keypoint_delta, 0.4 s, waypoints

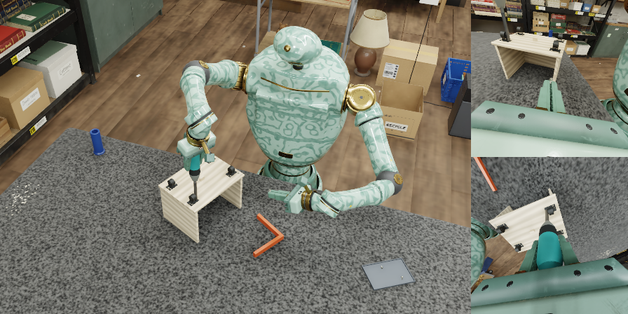R -116 1000 1096, -16 97 18, -76 -1 -65, 37. L 146 1160 1121, -83 30 48, 53 12 84, 2. Base. Camera 2087, 1 66 75, 100 -2 0

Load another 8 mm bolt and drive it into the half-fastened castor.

R499506499473499478529499525 L477489514491485496497491502 B500500500
